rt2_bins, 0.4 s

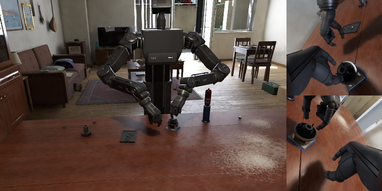R 549 -110 63, 0 1 -100, 64 76 0, 20, tips 13 17 104, 12 62 105, 6 36 62, -9 34 56, -18 33 50. L 499 6 80, 1 -6 -100, -72 69 -4, 18, tips 13 -18 105, 13 -60 105, 5 -36 62, -8 -33 56, -18 -33 50. Base. Camera 1563 -251 582, -94 8 -33, 8 100 -1

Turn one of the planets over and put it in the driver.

0 128 128 128 128 128 128 191 128 128 128 128 128 128 128 128 128 128 128 128 128 128 128 135 136 135 128 128 128 198 128 128 128 128 128 128 128 128 128 128 128 128 128 128 128 128 128 128
